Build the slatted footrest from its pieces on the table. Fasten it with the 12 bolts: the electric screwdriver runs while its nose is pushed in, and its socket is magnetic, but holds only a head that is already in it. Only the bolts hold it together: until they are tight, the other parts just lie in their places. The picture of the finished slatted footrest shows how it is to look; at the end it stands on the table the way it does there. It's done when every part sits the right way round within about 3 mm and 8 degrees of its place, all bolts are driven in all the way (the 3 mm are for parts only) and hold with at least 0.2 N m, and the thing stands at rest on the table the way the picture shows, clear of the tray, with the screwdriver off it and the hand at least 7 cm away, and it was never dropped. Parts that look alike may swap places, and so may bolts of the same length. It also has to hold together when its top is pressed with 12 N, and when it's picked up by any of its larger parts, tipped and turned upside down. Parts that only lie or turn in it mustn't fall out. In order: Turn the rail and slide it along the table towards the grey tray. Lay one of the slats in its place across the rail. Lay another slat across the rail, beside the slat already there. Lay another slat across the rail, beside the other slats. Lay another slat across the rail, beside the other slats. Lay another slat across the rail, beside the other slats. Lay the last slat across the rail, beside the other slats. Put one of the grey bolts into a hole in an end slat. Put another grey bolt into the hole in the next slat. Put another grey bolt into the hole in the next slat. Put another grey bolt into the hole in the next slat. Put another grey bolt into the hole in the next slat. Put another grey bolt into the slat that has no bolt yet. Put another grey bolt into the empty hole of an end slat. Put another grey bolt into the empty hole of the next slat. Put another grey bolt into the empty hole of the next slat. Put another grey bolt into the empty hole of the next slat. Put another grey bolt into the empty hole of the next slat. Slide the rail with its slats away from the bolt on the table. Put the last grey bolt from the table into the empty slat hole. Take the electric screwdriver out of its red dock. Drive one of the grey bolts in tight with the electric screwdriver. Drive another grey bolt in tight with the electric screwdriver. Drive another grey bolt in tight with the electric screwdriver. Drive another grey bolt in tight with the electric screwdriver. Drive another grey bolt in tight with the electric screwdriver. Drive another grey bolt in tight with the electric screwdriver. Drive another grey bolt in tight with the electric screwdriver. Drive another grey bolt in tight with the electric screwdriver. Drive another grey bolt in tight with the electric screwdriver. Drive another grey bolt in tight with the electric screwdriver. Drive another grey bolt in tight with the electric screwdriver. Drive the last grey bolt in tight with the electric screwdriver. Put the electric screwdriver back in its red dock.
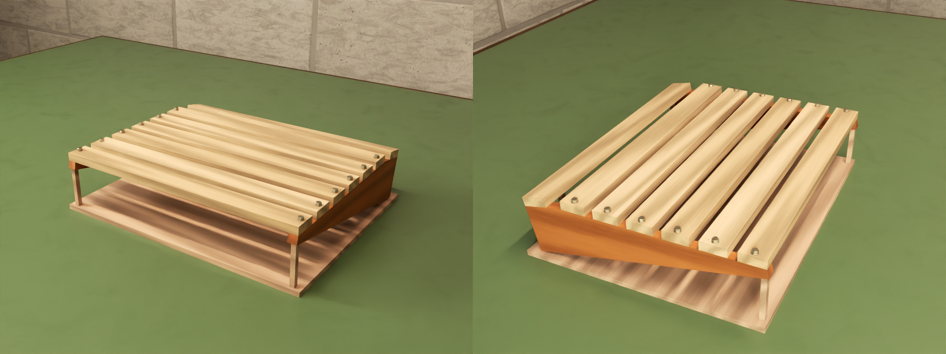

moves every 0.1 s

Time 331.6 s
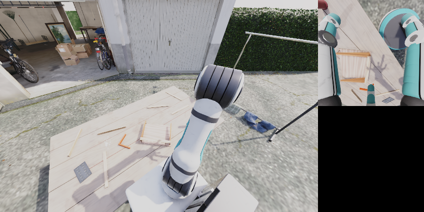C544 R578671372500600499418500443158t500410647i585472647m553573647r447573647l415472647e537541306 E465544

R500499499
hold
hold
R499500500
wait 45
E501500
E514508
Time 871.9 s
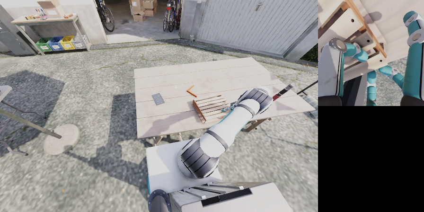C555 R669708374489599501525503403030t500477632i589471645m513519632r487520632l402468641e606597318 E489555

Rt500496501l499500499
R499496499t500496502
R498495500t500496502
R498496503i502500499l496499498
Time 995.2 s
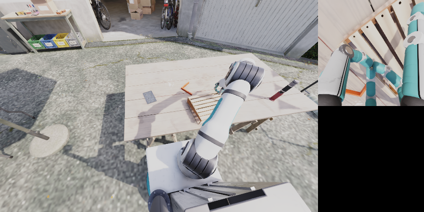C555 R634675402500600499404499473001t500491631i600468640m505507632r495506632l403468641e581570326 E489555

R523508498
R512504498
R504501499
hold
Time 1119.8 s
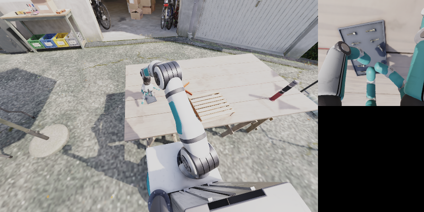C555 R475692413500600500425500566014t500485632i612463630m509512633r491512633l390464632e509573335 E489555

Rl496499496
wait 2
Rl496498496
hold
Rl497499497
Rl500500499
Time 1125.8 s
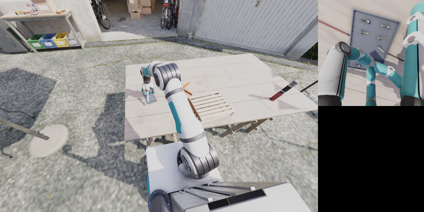C555 R475692417501600499405501531012t500487631i600468640m508511631r492512631l399467639e509576337 E489555

Rt500499502i509497493m501501502r499501502l492497494
Rt500498502l490497492
Rr500501501
hold
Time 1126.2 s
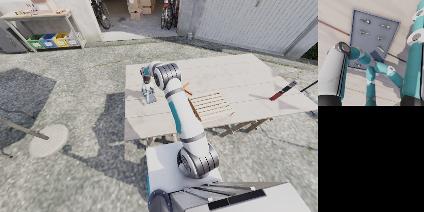C555 R475692417501600499405501531014t500485632i606465635m509512633r491512633l396466637e509576337 E489555

Ri504499497
Ri504499497l495498496
Ri504499496
Ri504499496
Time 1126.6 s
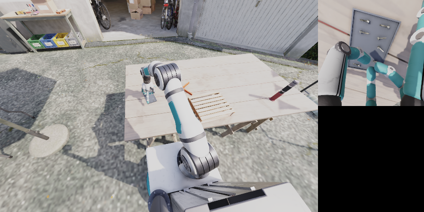C555 R475692417501600499405501531014t500485633i610464632m509512633r491512633l393465635e509576337 E489555

Rl496499496
Ri502499498l496499496
Ri502499498
hold
Ri504499496
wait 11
R501499499500500501500t500499500m501502500r499501500
R498502496501499503500t500496500m503504500r497503500
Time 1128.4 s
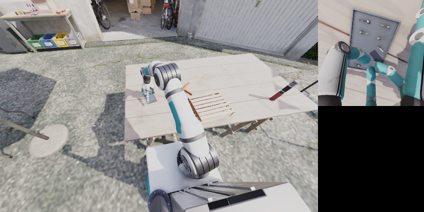C555 R475692417500600500405500531015t500484633i610465632m509512633r491513633l392465634e509576337 E489555

R494506493501497504500
R489511488502495507500r498502500
R486514485503494509500
R488513486502494509500
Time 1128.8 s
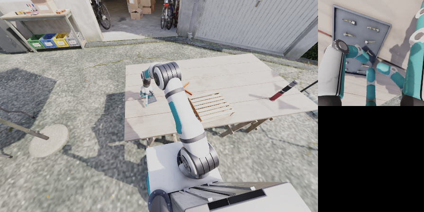C555 R469697412490599502403489523022t500481633i610465632m511515633r489515633l392465634e509574336 E489555

R491511490502496507500
R496509495501498504500
R499506498
R500502500
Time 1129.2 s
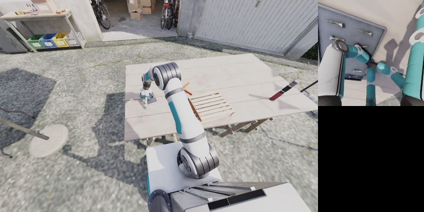C555 R467701411485599503403484520022t500481633i610465632m511516633r489515633l392465634e509575336 E489555

hold
R501499499
hold
Rl495498495
hold
R501500499l494498494
R502502498l495499496
R502503499l496499496
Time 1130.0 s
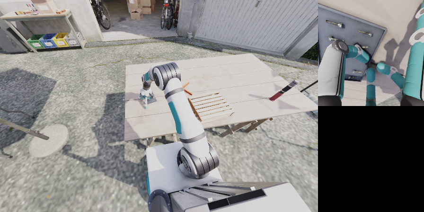C555 R467702411485599503403484521022t500481633i610465632m511516633r489515633l389464631e508575336 E489555

R502502501l498499498
R502502502
R502502503
R501500504
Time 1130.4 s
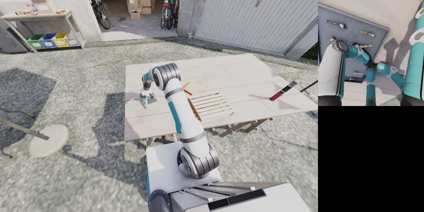C555 R468703412485599503403485521022t500481632i610465632m511516633r489515633l386463628e509576337 E489555

R502498504
R502498504
R501498505
R500497503
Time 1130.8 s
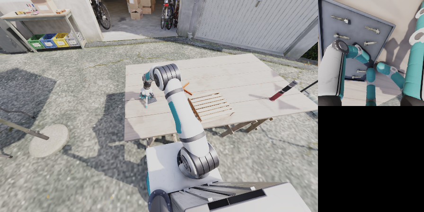C555 R468702414485599503403484521022t500481632i610465632m511516633r489515633l387463629e509577338 E489555

R500495500
R501491501501497499500t500503500i503499497m498497500r502497500
R503489504501491497500t500501499m499499499r501499499l501500501
R505485509500484494500t500503498i500500499m498498498r502498498l503501503
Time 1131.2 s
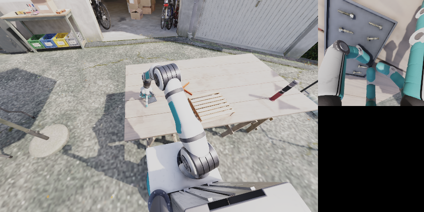C555 R468700415486599503402486515019t500483632i610465632m510514633r490514633l387463629e509577337 E489555

R508481513500477491500t500503498i498500502m498498498r502498498l505502505
R508480514500476490500t500502499i497501502l506502505
R507484511500480492500t500501500i498501502r501499500l505502505
R505490507500487495500l504501503
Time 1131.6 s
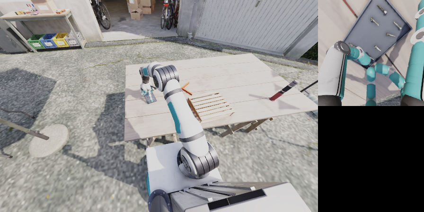C555 R471693420498600500401498486014t500485631i606466635m509513631r491512631l393465634e508580338 E489555

Ri496501503l505502503
Ri498500501r500499500l504501503
Rt500501500m500499500l505502503
Ri498501501l505502503
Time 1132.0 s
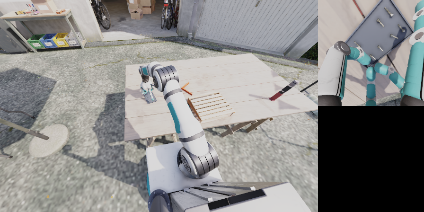C555 R472692421501600500402501479013t500485631i603466637m509512631r491512631l398467638e507580339 E489555

Ri496501503l504501502
Ri495502503l502501501
Rr501500500
Rm499500500
